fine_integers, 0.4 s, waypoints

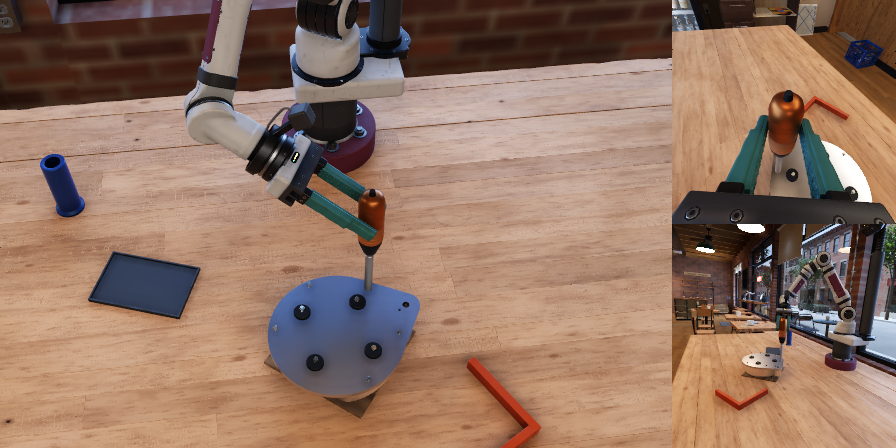R 373 13 218, 38 79 -48, 90 -43 0, 35. Camera 985 -111 954, -64 8 -77, 12 99 0
37275,1252,21839,-19634,-12409,-11606,3512

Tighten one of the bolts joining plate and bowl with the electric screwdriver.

37281,1351,21473,-19676,-12481,-11530,2548
